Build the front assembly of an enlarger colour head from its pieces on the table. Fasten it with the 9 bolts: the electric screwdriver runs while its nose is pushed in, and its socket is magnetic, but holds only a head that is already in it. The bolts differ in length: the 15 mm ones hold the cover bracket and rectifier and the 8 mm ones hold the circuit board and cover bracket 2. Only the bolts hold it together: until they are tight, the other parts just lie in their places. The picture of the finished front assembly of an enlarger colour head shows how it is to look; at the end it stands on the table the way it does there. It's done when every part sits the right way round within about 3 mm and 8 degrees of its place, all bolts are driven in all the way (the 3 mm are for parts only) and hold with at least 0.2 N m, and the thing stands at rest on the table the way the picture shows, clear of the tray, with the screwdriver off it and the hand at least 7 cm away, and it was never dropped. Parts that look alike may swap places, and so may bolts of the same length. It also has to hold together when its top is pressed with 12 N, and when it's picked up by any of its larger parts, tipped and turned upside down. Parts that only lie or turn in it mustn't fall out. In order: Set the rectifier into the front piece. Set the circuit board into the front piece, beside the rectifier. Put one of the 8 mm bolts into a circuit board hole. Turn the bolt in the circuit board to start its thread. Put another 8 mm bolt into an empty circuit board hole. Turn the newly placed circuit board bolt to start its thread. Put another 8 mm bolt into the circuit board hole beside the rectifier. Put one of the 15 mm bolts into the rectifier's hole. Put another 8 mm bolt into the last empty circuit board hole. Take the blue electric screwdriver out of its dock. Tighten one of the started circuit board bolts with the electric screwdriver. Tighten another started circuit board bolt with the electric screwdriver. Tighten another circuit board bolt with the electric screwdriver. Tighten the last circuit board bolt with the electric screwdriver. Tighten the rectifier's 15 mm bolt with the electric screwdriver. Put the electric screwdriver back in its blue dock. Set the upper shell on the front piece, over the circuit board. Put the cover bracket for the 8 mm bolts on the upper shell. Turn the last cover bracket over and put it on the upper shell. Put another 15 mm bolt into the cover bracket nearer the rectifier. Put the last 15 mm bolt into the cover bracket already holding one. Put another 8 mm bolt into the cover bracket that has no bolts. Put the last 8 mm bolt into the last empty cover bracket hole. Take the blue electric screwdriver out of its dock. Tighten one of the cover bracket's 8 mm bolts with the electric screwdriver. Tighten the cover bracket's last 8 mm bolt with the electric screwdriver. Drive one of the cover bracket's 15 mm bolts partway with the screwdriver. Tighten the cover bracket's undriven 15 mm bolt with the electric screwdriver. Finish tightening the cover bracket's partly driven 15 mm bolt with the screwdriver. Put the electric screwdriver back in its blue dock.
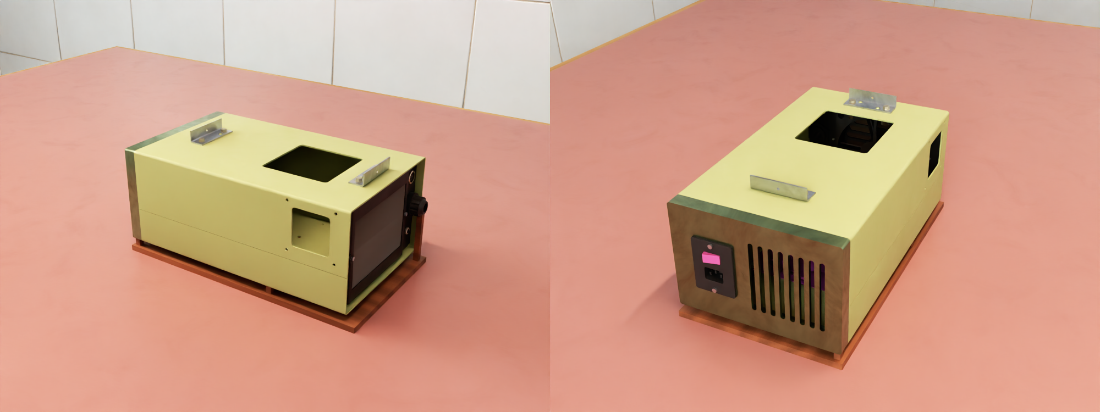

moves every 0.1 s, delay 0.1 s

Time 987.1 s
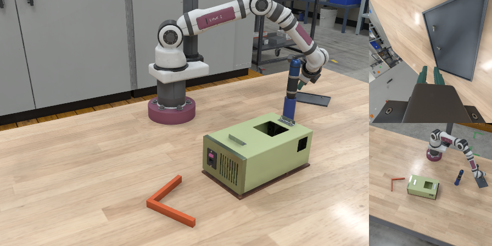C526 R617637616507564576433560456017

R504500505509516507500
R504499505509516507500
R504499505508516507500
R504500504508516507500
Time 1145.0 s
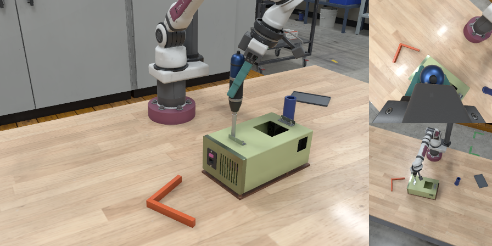C526 R528585468462591515535499594034

hold
hold
R499504500
hold
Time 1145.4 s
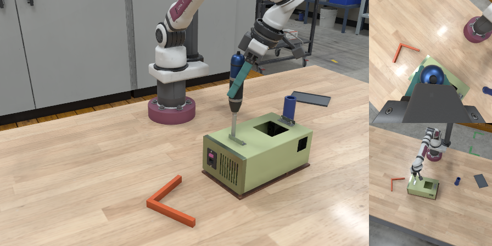C526 R528585468462591515535499594034

hold
R500505500
hold
hold
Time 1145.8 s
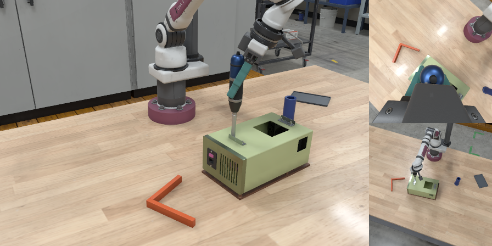C526 R528585468462591515535499594034

hold
hold
hold
hold
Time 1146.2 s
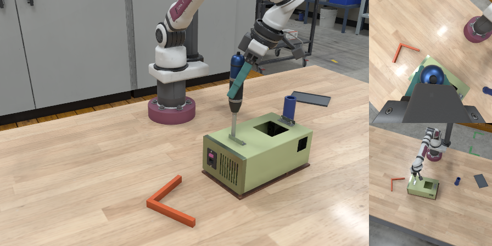C526 R528585468462591515535499594034

hold
hold
hold
hold
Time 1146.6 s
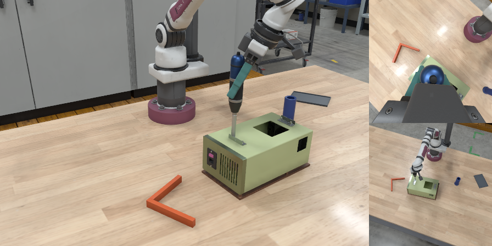C526 R528585468462591515535499594034

R499504500
R499505500
hold
hold
